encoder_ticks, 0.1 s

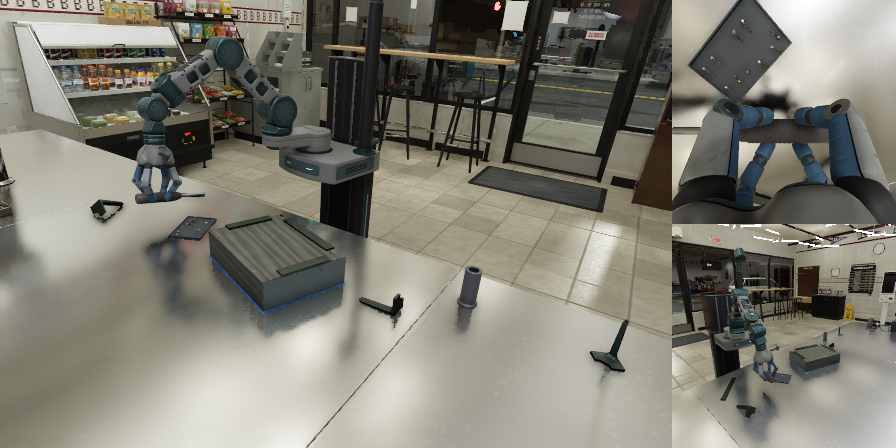R joints 10 2 38 93 -11 44 50, 679 -76 847, 12 11 -99, 58 -81 -2, 43, tips 0 -31 155, 31 0 155, 0 30 155, -31 0 155. Torso joints 564. Base. Camera 1299 1162 1358, -70 -58 -41, -65 76 5
2163,2069,2475,3102,1927,2543,2619,43,0,-31,155,31,0,155,0,30,155,-31,0,155,564,0,0,2048

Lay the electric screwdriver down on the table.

2160,2066,2566,3002,2007,2607,2608,27,1,-13,148,-1,1,138,5,-3,136,0,0,139,564,0,0,2048
